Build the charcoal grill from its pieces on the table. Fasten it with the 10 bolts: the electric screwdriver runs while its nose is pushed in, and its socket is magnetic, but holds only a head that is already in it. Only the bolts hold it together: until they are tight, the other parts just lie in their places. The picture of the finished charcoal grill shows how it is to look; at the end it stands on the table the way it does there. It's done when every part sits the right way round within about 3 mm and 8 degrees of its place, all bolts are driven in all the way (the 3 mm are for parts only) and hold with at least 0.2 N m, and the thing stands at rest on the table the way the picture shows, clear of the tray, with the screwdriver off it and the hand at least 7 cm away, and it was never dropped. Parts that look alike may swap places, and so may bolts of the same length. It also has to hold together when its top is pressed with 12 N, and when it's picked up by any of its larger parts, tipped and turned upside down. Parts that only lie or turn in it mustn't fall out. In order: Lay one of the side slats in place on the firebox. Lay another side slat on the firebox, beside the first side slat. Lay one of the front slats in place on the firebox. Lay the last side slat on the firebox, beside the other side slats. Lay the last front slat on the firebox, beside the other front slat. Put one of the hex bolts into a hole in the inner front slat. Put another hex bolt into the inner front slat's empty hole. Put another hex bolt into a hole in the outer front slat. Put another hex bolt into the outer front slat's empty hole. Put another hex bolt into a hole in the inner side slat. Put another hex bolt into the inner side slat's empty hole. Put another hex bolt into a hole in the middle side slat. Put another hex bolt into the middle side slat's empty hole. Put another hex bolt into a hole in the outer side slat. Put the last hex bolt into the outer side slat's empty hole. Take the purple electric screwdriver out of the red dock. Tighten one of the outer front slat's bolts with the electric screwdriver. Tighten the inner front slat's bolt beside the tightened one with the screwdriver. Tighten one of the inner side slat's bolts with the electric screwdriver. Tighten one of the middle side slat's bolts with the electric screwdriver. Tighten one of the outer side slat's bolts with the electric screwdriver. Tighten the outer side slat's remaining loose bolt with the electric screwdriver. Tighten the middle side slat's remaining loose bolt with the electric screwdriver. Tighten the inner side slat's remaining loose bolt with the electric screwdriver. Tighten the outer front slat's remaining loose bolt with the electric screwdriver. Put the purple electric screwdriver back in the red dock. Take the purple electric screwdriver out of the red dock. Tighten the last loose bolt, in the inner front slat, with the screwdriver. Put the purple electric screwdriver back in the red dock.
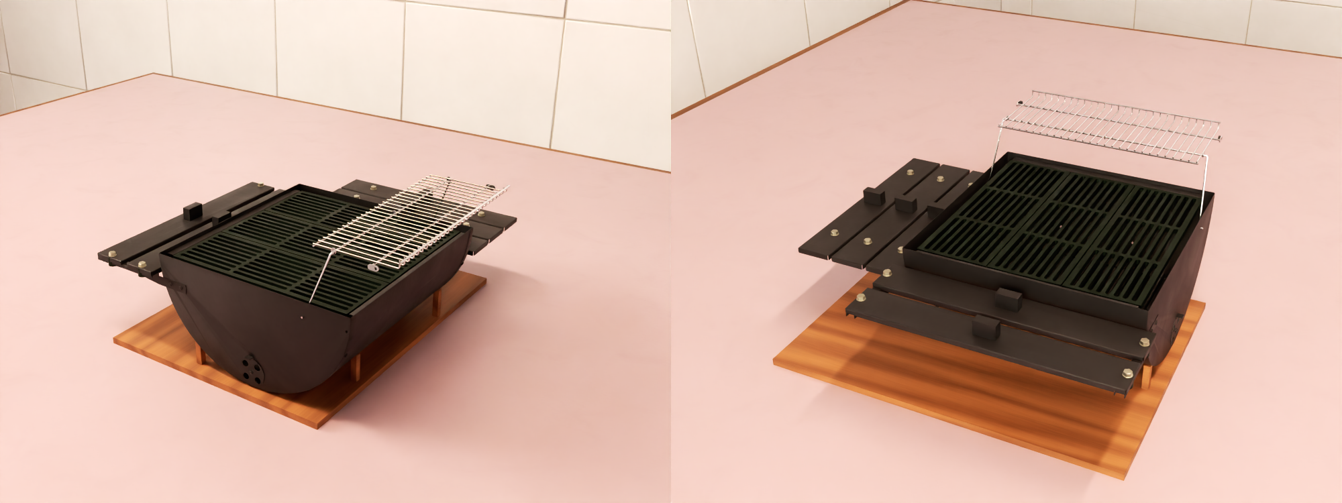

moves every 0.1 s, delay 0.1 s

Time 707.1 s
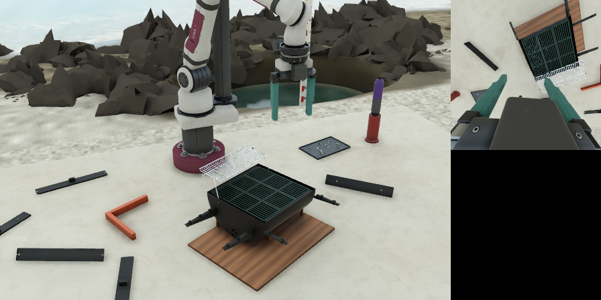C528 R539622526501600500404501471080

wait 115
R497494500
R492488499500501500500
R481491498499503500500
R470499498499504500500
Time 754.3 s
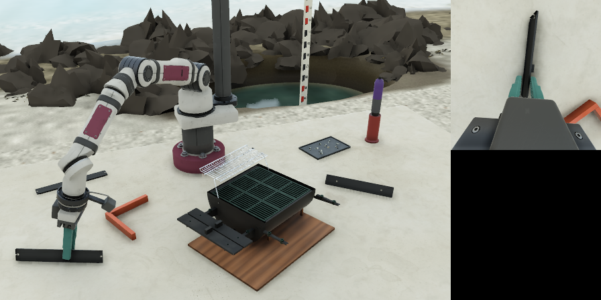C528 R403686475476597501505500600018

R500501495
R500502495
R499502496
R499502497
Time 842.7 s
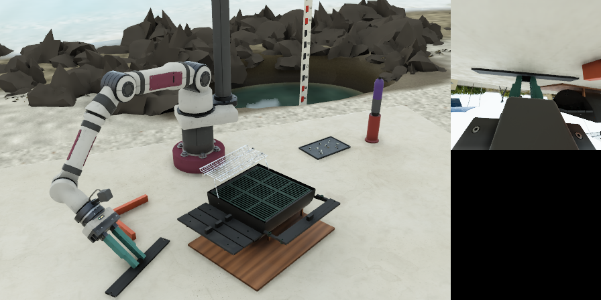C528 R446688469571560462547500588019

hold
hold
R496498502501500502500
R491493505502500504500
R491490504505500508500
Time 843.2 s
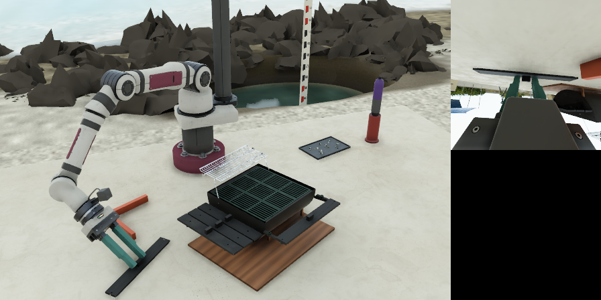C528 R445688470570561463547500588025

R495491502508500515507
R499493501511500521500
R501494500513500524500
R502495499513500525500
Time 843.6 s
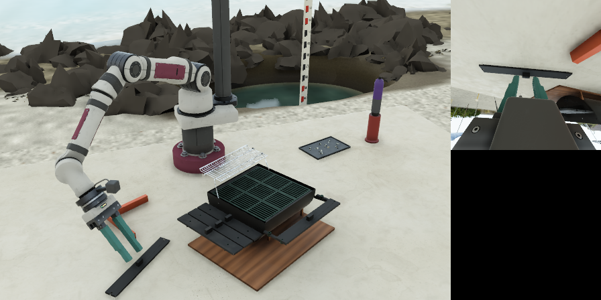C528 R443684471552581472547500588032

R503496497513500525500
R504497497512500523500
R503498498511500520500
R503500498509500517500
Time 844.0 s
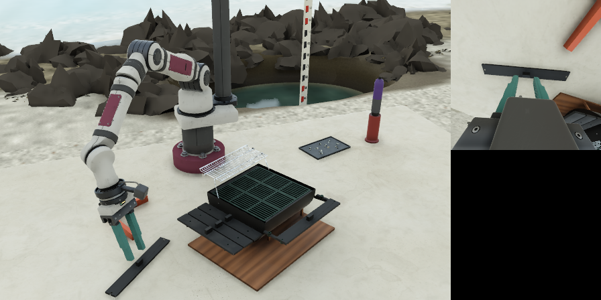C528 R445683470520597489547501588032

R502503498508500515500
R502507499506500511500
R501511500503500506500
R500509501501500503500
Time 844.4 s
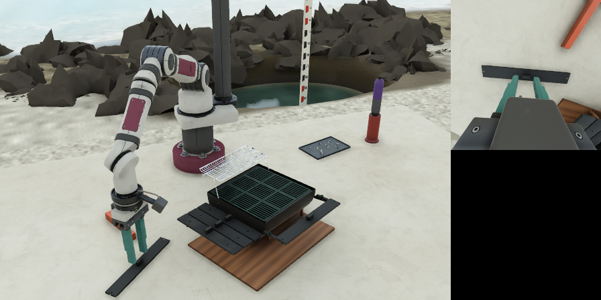C528 R445685469501600499547500588032

hold
hold
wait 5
R500502499
R501505499
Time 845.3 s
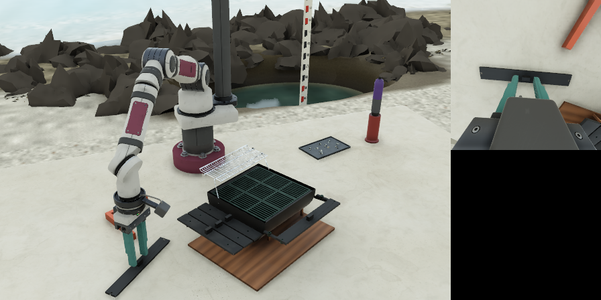C528 R445686469499600500547501588032

R501506500
R500505501
R500504501
R500503500
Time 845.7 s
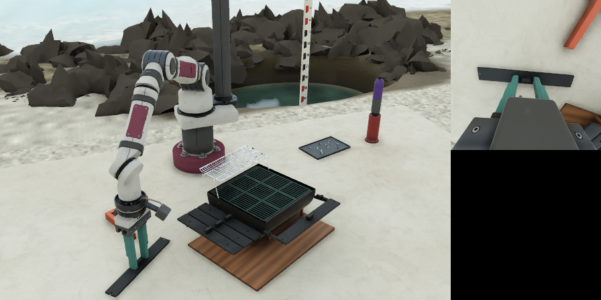C528 R446688469499600500547501588032

R500502500
hold
hold
R500500500500500500468
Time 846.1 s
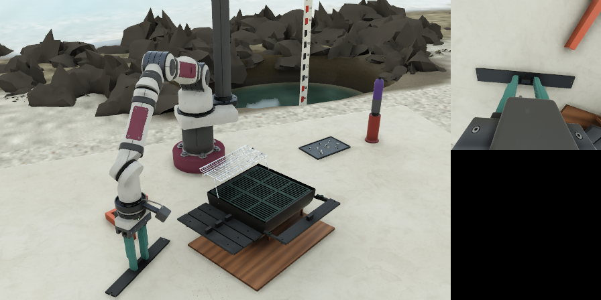C528 R446689469499600500547501588032

hold
hold
hold
hold
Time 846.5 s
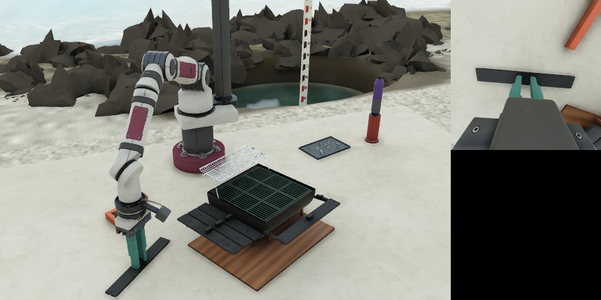C528 R446689469499600500547501588017

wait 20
R500495500
R500485500500500499500
R500475500501500498500
R502466500502499497500
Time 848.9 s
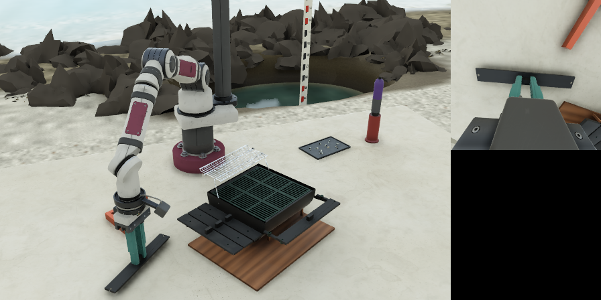C528 R446685469500600499547500588017

R507461502502500496500
R514458504503501495500
R524462505505504496500
R537473505507507497500
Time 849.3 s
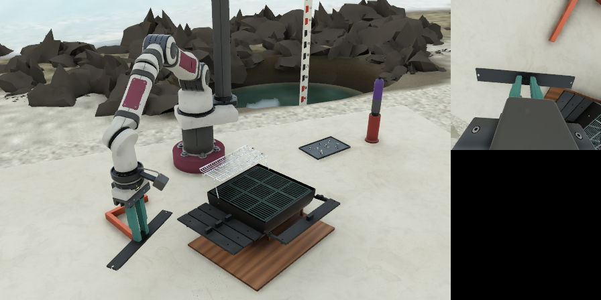C528 R450668470506600502548495588017

R546484504507508499500
R549491501506508502500
R550495500504507504500
R552496502503505505500
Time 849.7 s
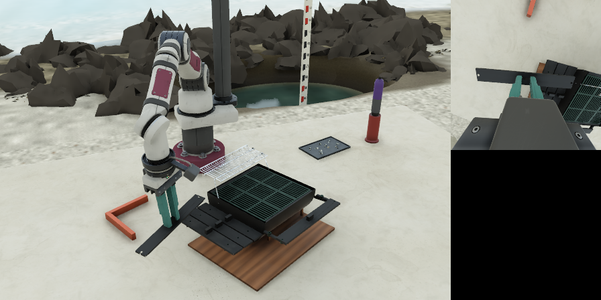C528 R470661471505599511558488581017

R552496506502504505500
R552496509502503504500
R551496512502502503500
R549496513501501503500
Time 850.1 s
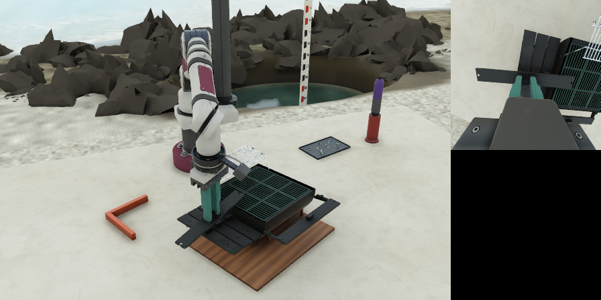C528 R492659474498599514563490577017

R549496514500500502500
R550497515498500502500
R549499515497501501500
R548500513496501500500
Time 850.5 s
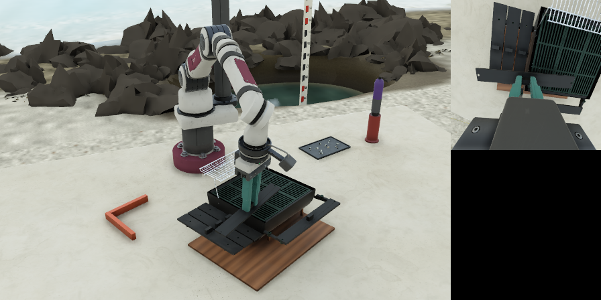C528 R514658481493599512564495577017

R545501512496501498500
R541502510496501497500
R535502509495502496500
R529503508495504496500
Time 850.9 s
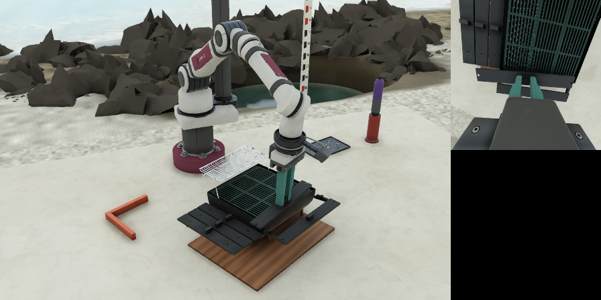C528 R533659486495600506565498576017

R521506506495505497500
R511509504497505498500
R504508501498503498500
hold
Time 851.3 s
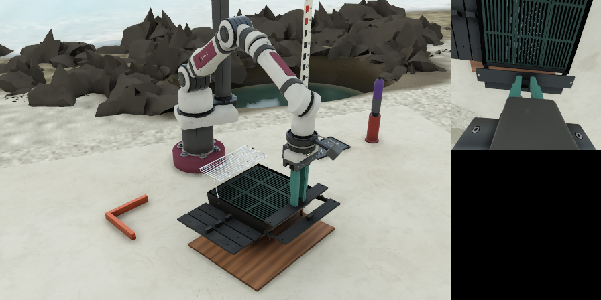C528 R540662488499600500570500571017

hold
R499500500
hold
R500500500
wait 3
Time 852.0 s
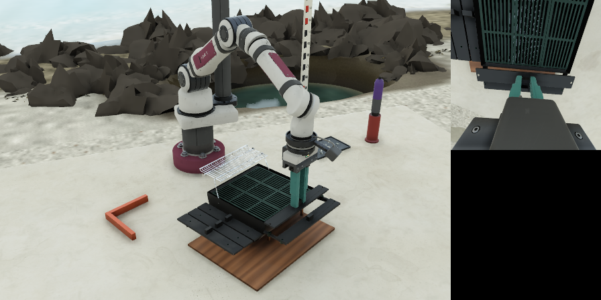C528 R540662488500600500570500571017

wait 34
R501502499
R501503499
R501504500
R500505500
R500506500
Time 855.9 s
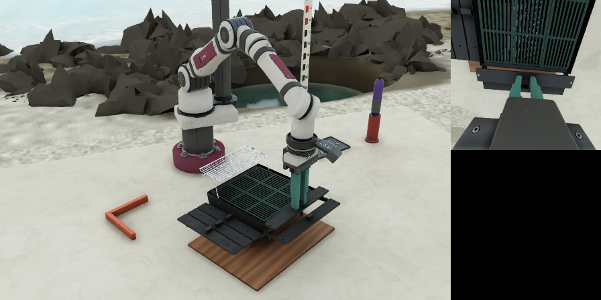C528 R541663488500600500570500571017

R500506500
R499505500
R499504500
R499504501
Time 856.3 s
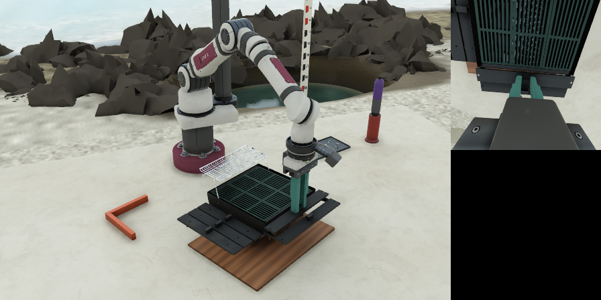C528 R540666488500600500570500571017

R500504501
R500503501
R500503501
hold
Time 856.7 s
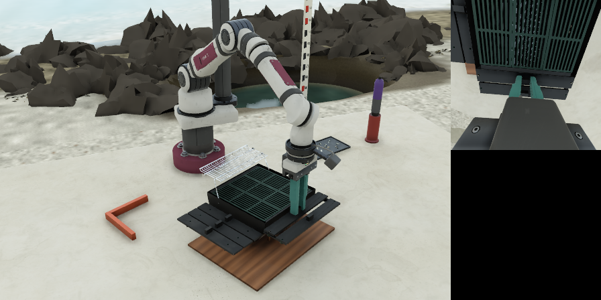C528 R540667488500600499570501571017

R499502500
R499502499
hold
R500501500
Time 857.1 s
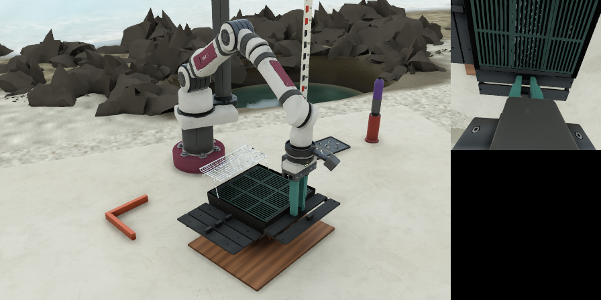C528 R540668488500600500570500571017

hold
R500501500
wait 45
R500501500500500501515
R500501500500500501508
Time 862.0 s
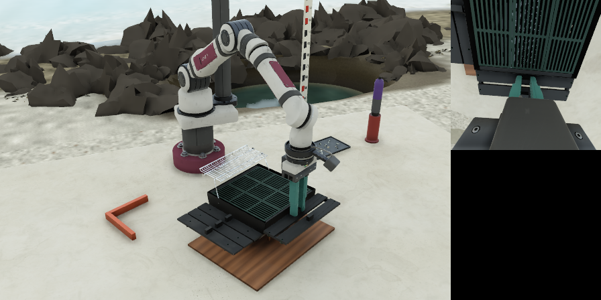C528 R540668488500600500570500571017

hold
hold
hold
hold
R500496500
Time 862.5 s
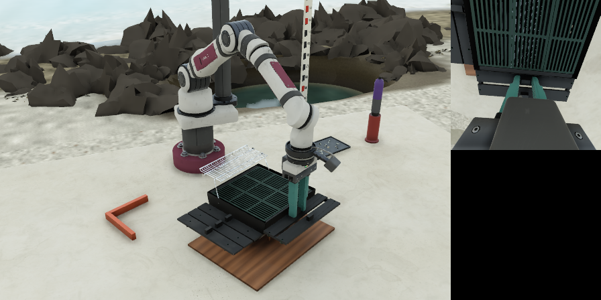C528 R540669488499600500570501571025

R501487501
R504481507500495500500
R507481516500488500500
R510485526500481500500
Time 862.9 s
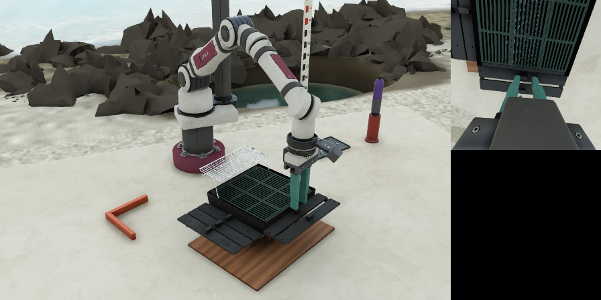C528 R541663490499600500566501575025

R513488534500475500500
R515492538501472500500
R517496539501471500500
R517499540501470500487
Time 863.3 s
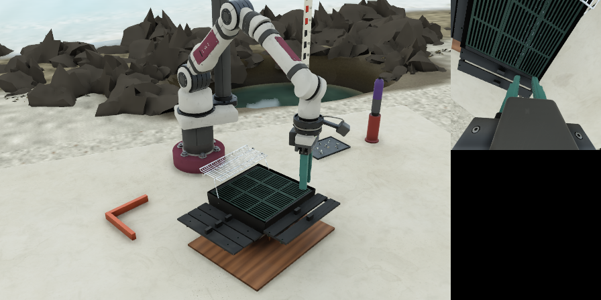C528 R547658505500600499534501594025

R516501541501469500500
R516502541501470500500
R517502541501470500500
R517502541501470500500
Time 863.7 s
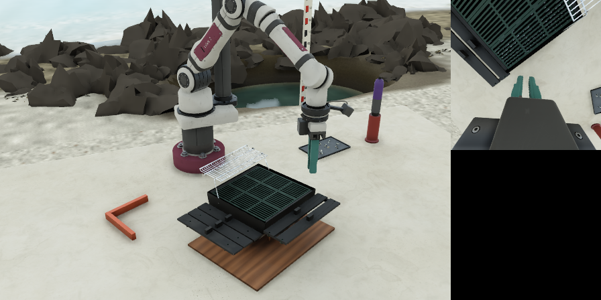C528 R554659523500600498490502599012

R517503541501470500500
R517505542501470500500
R516506542501470500500
R516507541502470500500
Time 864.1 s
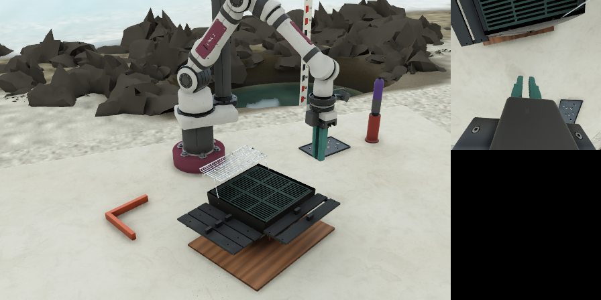C528 R561660541500600498447502585012

R517508542502470500500
R518509542501470500500
R518509541501470500500
R517509540501470500500
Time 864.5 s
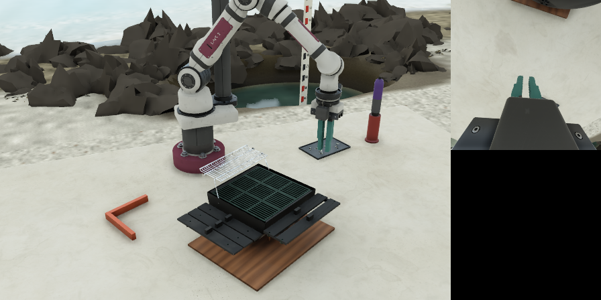C528 R569664559500600499415501553012

R517508540501470500500
R516509539501470500500
R516510539501470499500
R516511539501471499500
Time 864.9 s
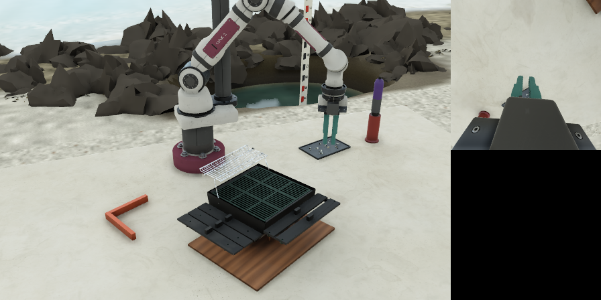C528 R576667576500600499401500510012

R515511537501473500500
R513511535501475500500
R513511531501477500500
R511512526501480500500
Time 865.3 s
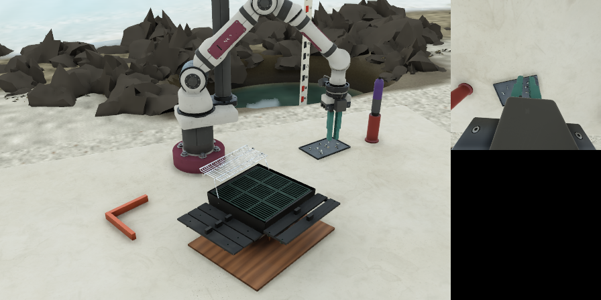C528 R581672592500600499404500471012

R508512522501484499500
R507512518501487499500
R506512513501491500500
R503510509501495500500
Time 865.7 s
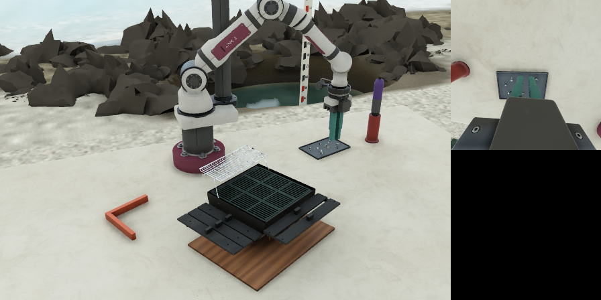C528 R585677600500600499413500450012

hold
hold
hold
R501500500
R501500500500499500500
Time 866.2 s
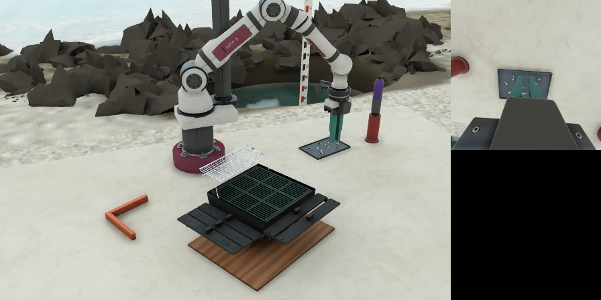C528 R585679602500600500415500448012

hold
hold
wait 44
R500498500500501500500
R499490501500502500500
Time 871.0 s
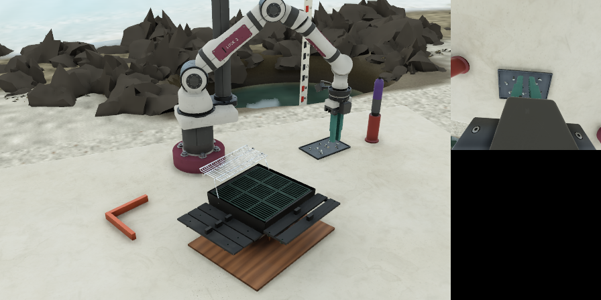C528 R586679602500600500415500447012

R500484504499506500500
R501487510497515500500
R501493516496523500500
R501499521495530500500
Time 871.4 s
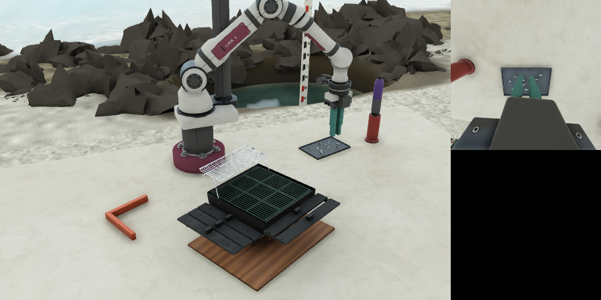C528 R586674604500600498409499458012

R501505523494533500500
R500509523494534499500
R500512522495533499500
R500513520496529499500
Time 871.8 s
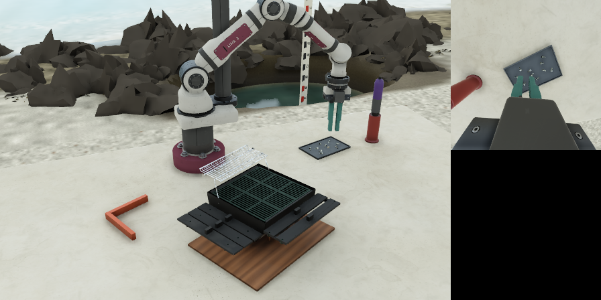C528 R586676613497599489400498504012

R500515517496525499500
R500516513497520499500
R500517509498514499500
R500517505500508499500
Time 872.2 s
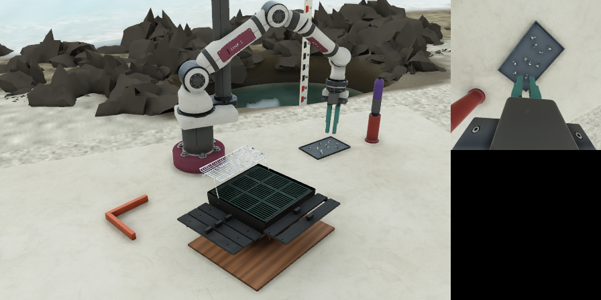C528 R586682621493599484409500542012

R499514501500503500500
R499507500
R500502500
hold
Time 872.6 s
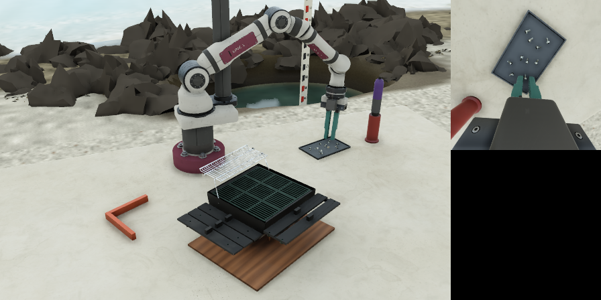C528 R586688622492598484412501548012

hold
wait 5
R501501500
R502503500500499500500
R502505500
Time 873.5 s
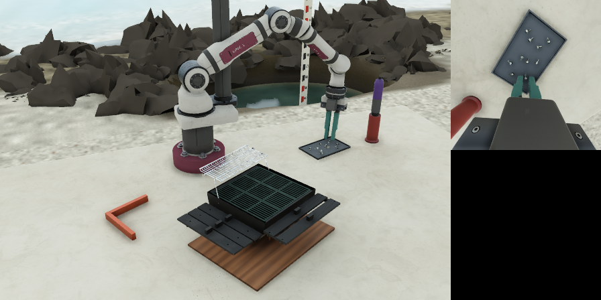C528 R586688622492598484412501548012

R501505500
R500503500
R499502500
hold
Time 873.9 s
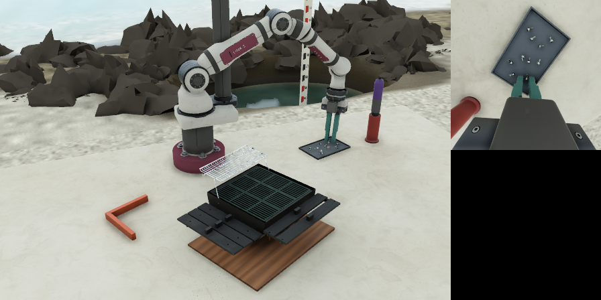C528 R587690622492598484412501547012

hold
R500500501500500500495
hold
hold
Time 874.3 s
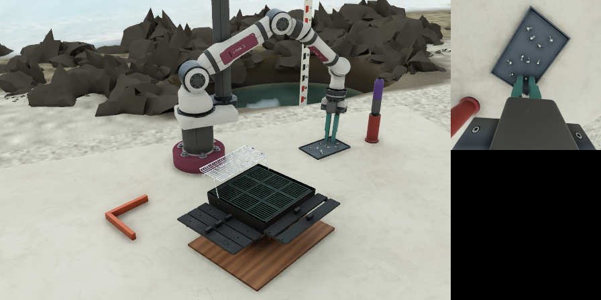C528 R586690622492598484412501547012

hold
R500500500500500500497
hold
hold
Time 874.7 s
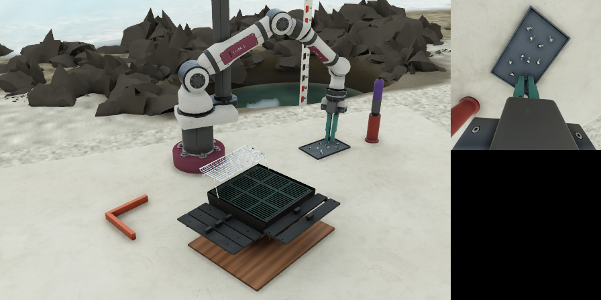C528 R586690622492598484412501547006

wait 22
R500499499
R500491498500498500500
R499484496500495501500
R494482490498488505500
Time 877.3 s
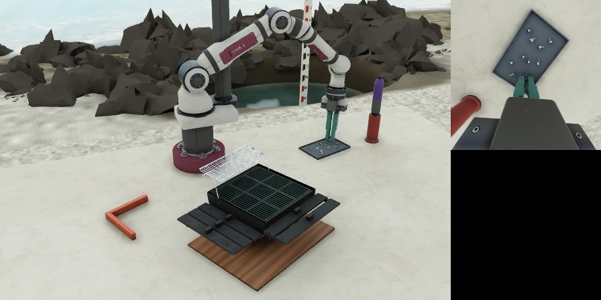C528 R586687622492598484411501545006

R489484484496479510500
R486488479496472513500
R484492476496468516500
R483494475497466518500
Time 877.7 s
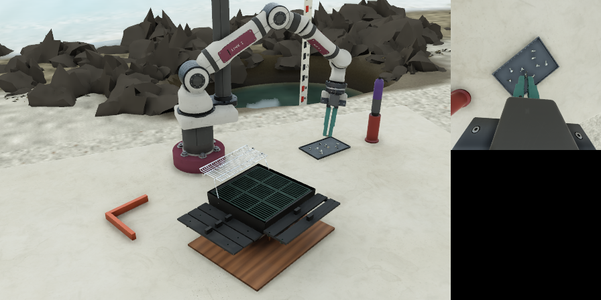C528 R581681614485596476402488513006

R484495474497466519500
R483496474498467520500
R482496474499468522500
R482496473500468523500
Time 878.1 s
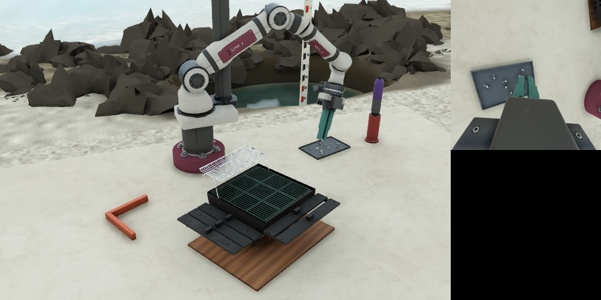C528 R574679603474589463415461466006

R483497473501469524500
R483499473502469525500
R483499472503470526500
R483499472504471527500
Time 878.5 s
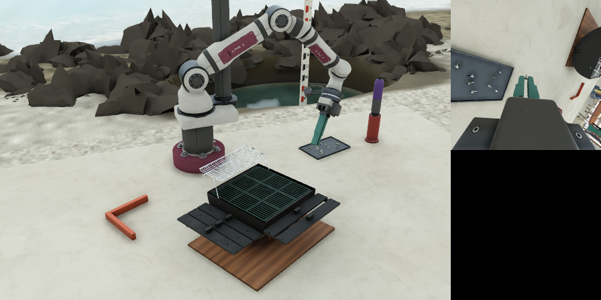C528 R567678591464580451457440432006

R483500472504472528500
R483501472505473528500
R484502472506475529500
R485502473506476530500
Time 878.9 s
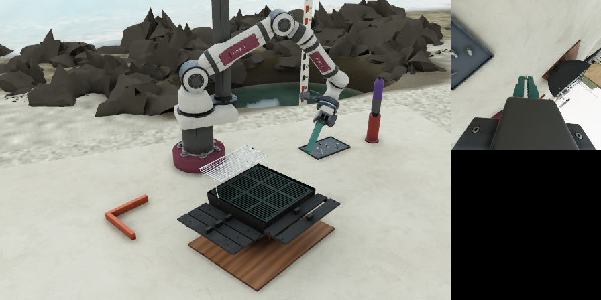C528 R559678579456568441514440421006

R485503473507477530500
R486504475507479529500
R488504477507481528500
R490506479507483525500
